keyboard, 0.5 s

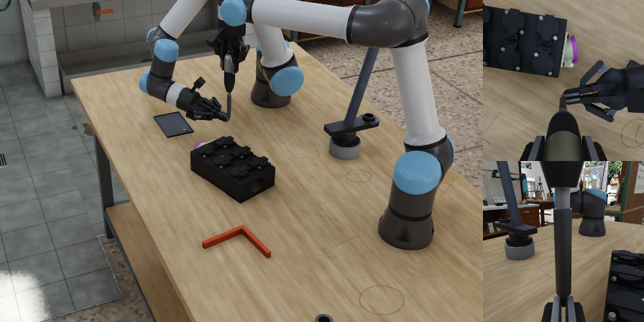R -42 1070 1871, 88 19 -43, -44 0 -90, 3. L -20 883 1861, -2 100 -1, -78 0 62, 34. Camera 1946, 1 55 83, 100 -2 0

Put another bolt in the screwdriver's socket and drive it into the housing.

R> z7 L> x9
